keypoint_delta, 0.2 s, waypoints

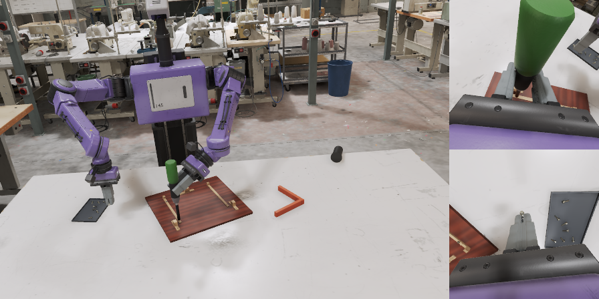R -465 731 1168, 2 100 -6, -100 2 -3, 2. L -215 659 1105, -74 49 -46, -53 1 85, 31. Base. Camera 1562, -3 43 90, 100 7 0

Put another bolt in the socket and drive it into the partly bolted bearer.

R565505509503491450512491448 L499505499516501475484502527
